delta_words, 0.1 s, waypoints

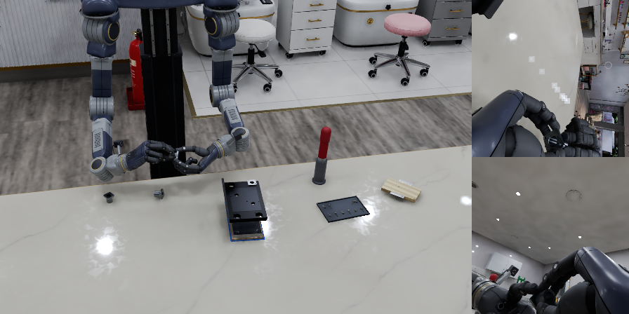R -194 1006 1462, 97 24 9, 26 -94 -23, 11, tips 16 32 124, 24 57 126, 7 59 125, -10 43 56, -22 42 51. L -168 1013 1463, -96 -28 -8, 11 -59 80, 22, tips 15 -28 124, 24 -64 126, 6 -65 125, -10 -43 56, -22 -42 51. Base. Camera 1149, 1 57 82, 100 -2 0

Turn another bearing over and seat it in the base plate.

R near 1 tipleft 1 close 11t501508498i499495499m500496499r500500500l501499500 L left 1 away 1 tipright 1 close 14t501485496i499509497m500508497r500501500l500500500 B500500500
